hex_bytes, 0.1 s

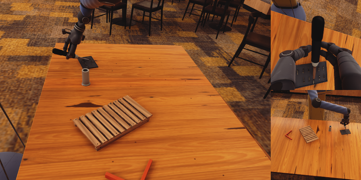R -350 637 1199, -42 91 2, -32 -16 93, 22, tips 0 -22 175, 15 22 177, -15 22 177. Base. Camera 708, 6 58 81, 100 -10 0

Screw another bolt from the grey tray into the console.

7DF80A807800800800F45800800800800800800800800800800800800
